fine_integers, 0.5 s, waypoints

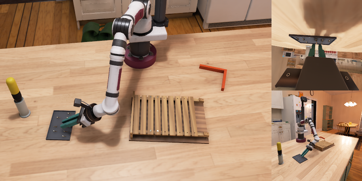R 399 -364 34, -20 -79 -57, 97 -25 0, 11. Camera 1131 -171 995, -67 9 -74, 13 99 0
39904,-36405,3384,18754,14609,-9779,1108

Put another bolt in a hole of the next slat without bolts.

39071,-39513,2213,18753,14608,-9780,1108
